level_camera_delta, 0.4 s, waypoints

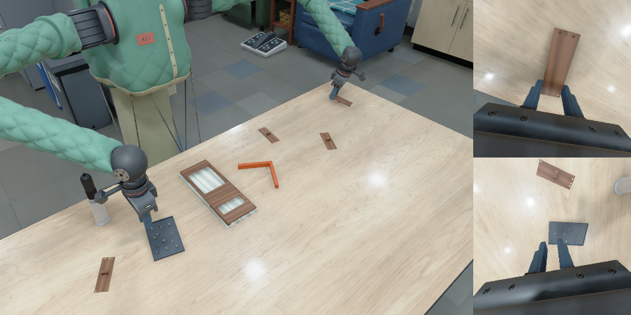R -265 760 634, 0 100 0, -62 0 79, 20. L 442 904 1510, -19 97 12, -54 0 -84, 38. Base. Camera 1693, -2 65 76, 100 2 0

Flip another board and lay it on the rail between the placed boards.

R513494513500499500503 L501481500500500500497
